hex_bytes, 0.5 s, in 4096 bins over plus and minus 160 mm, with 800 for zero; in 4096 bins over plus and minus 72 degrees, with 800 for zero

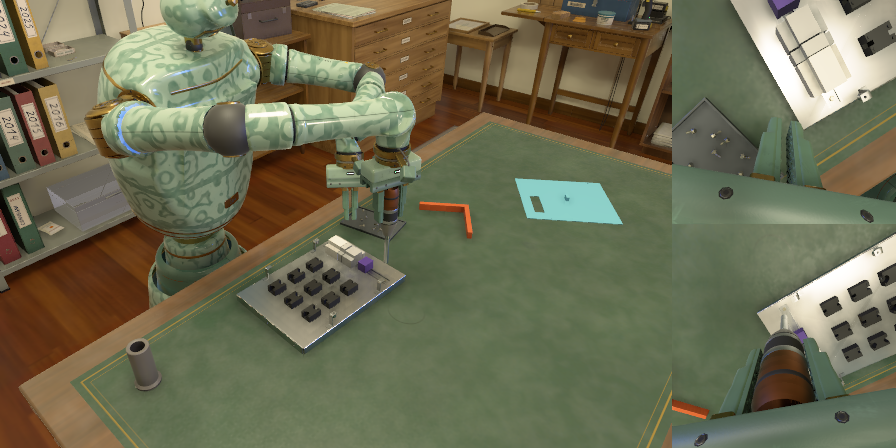R 103 576 876, 1 100 -1, -88 0 -47, 38. L 30 694 1050, 1 96 -29, -100 0 -4, 7. Base. Camera 775, 0 57 82, 100 1 0

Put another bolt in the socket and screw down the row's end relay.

800800800800800800BF936B5D47FF7F268F80AEC3800800800
